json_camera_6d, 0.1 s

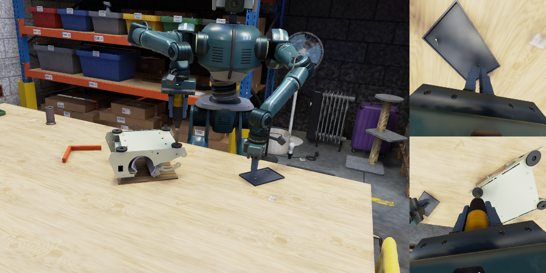R -92 -78 1162, -6 94 35, -100 -6 -2, 35. L 182 132 1256, -6 93 35, -31 32 -90, 9. Base. Camera 579, 6 -94 -35
{"right": {"position": [-0.092, -0.078, 1.162], "rotation": [-0.004, 0.348, -0.937, -0.998, -0.058, -0.018], "gripper": 0.035}, "left": {"position": [0.182, 0.132, 1.256], "rotation": [0.950, 0.159, -0.269, -0.307, 0.317, -0.897], "gripper": 0.009}, "base": [0.000, 0.000, 0.000]}

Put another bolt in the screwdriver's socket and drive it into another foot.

{"right": {"position": [-0.093, -0.072, 1.164], "rotation": [-0.004, 0.349, -0.937, -0.998, -0.056, -0.016], "gripper": 0.000}, "left": {"position": [0.179, 0.131, 1.256], "rotation": [0.945, 0.165, -0.284, -0.323, 0.316, -0.892], "gripper": 0.019}, "base": [0.000, 0.000, 0.000]}
